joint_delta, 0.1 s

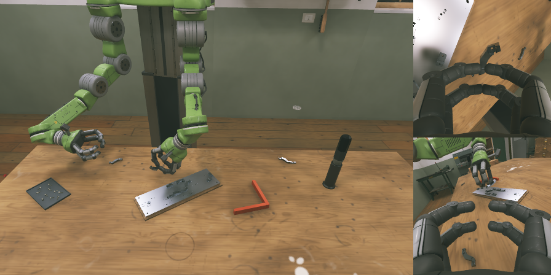R joints 13 -7 65 19 129 -134 49, 479 -47 132, -9 99 -12, 97 5 -25, 18, tips 18 -17 131, 18 17 131, -18 17 131, -18 -17 131. L joints 20 -20 90 24 83 -135 113, 469 195 87, -4 -57 -82, -22 -80 56, 3, tips 18 10 131, 18 -8 131, -18 -5 130, -18 7 129. Torso joints 666. Base. Camera 1163 556 717, -81 -21 -55, -26 96 1

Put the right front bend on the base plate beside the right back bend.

R500501503490497502493501t500500500i500500500m500500500r500501500 L500502491519447499567497t500496497i500505497m500505498r500496498 T501 B500500500
